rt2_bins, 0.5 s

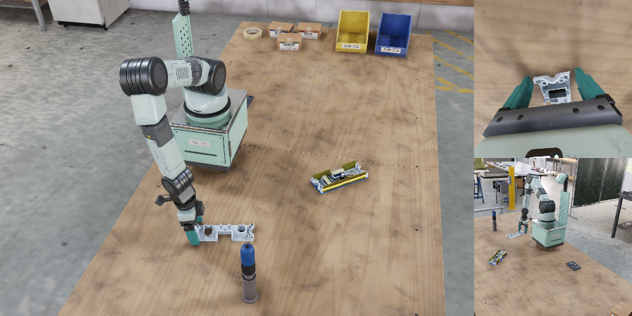R 56 -377 18, 13 3 -99, -24 97 0, 84. Camera 523 -1309 1183, -24 72 -65, 96 27 -5

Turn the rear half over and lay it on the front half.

0 127 128 123 128 128 128 27
